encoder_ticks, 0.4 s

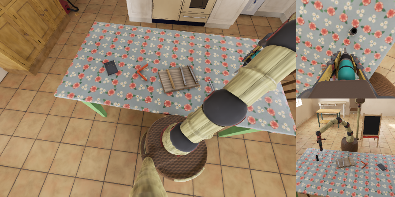R joints 66 26 18 67 3 69 26, 323 -626 1033, 4 1 -100, -100 5 -4, 34. Torso joints 155. Base. Camera 31 165 1623, 38 -12 -91, -31 -95 0
2796,2345,2250,2806,2078,2835,2348,34,155,0,0,2048

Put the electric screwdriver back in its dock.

2835,2453,2196,2683,2045,2925,2343,0,155,0,0,2048
